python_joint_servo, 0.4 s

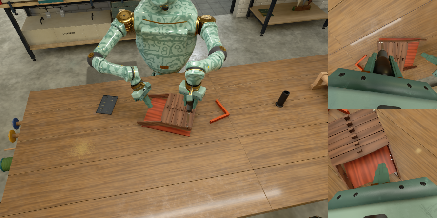R joints 80 30 -68 99 -133 84 -33, 566 -37 124, 24 47 -85, 94 -33 9, 0. L joints 104 14 -62 49 129 -145 -112, 654 172 256, 0 -1 -100, -37 -93 1, 34. Torso joints 233. Base. Camera 1370 120 1068, -64 -6 -77, -10 99 0
right.servo_j([1.394, 0.527, -1.194, 1.732, -2.313, 1.459, -0.572])
right.gripper.move(0.000)
left.servo_j([1.807, 0.246, -1.088, 0.858, 2.257, -2.527, -1.962])
left.gripper.move(0.034)
torso.move(0.233)
base.move(0.000, 0.000, 0.000)

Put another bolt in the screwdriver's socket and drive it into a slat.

right.servo_j([1.487, 0.724, -1.268, 1.793, -2.217, 1.603, -0.796])
left.servo_j([1.809, 0.246, -1.089, 0.858, 2.259, -2.528, -1.960])
left.gripper.move(0.000)
base.move(0.000, 0.000, -0.001)
